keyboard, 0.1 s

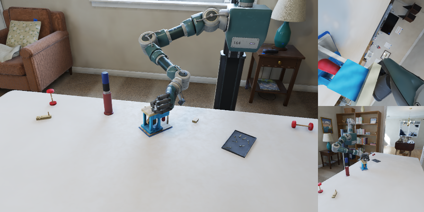R -27 540 879, -91 22 -34, 35 0 -94, 0, tips 17 40 107, 19 53 108, 7 43 70, -10 41 63, -21 39 57. Base. Camera 662, 1 51 86, 100 -1 0

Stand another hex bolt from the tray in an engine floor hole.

> r4
